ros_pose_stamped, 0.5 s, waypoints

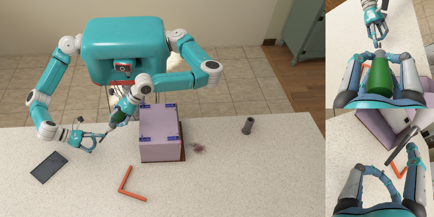R 501 -134 112, -2 82 -57, 100 2 -1, 0, tips 0 -4 110, 76 0 122, 0 7 110, -75 0 122. L 471 -25 241, 21 -60 -77, -86 -48 15, 28, tips 0 23 122, 21 0 123, 0 -19 122, -21 0 122. Base. Camera 1139 148 1088, -65 2 -76, 5 100 -1
right_pose: {position: {x: 0.5012, y: -0.1343, z: 0.1124}, orientation: {x: -0.622, y: -0.632, z: -0.321, w: 0.332}}
right_gripper: {position: 0.0000}
right_thumb: {thumb_x: 0.0000, thumb_y: -0.0045, thumb_z: 0.1099}
right_index: {index_x: 0.0758, index_y: 0.0000, index_z: 0.1220}
right_middle: {middle_x: 0.0000, middle_y: 0.0068, middle_z: 0.1100}
right_ring: {ring_x: -0.0750, ring_y: 0.0000, ring_z: 0.1218}
left_pose: {position: {x: 0.4710, y: -0.0253, z: 0.2406}, orientation: {x: 0.824, y: -0.454, z: 0.251, w: 0.229}}
left_gripper: {position: 0.0282}
left_thumb: {thumb_x: 0.0000, thumb_y: 0.0231, thumb_z: 0.1219}
left_index: {index_x: 0.0212, index_y: 0.0000, index_z: 0.1227}
left_middle: {middle_x: 0.0000, middle_y: -0.0185, middle_z: 0.1221}
left_ring: {ring_x: -0.0212, ring_y: 0.0000, ring_z: 0.1223}
base: {forward: 0.0000, left: 0.0000, turn_left: 0.000}

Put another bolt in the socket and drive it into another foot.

right_pose: {position: {x: 0.5034, y: -0.1212, z: 0.1075}, orientation: {x: -0.633, y: -0.617, z: -0.352, w: 0.308}}
right_thumb: {thumb_x: 0.0000, thumb_y: -0.0001, thumb_z: 0.1067}
right_index: {index_x: 0.0757, index_y: 0.0000, index_z: 0.1220}
right_middle: {middle_x: 0.0000, middle_y: -0.0012, middle_z: 0.1040}
right_ring: {ring_x: -0.0754, ring_y: 0.0000, ring_z: 0.1224}
left_pose: {position: {x: 0.4707, y: -0.0251, z: 0.2417}, orientation: {x: 0.823, y: -0.454, z: 0.251, w: 0.230}}
left_gripper: {position: 0.0136}
left_thumb: {thumb_x: 0.0000, thumb_y: 0.0002, thumb_z: 0.1099}
left_index: {index_x: -0.0188, index_y: -0.0050, index_z: 0.0907}
left_middle: {middle_x: -0.0010, middle_y: 0.0185, middle_z: 0.0921}
left_ring: {ring_x: 0.0178, ring_y: -0.0060, ring_z: 0.0928}
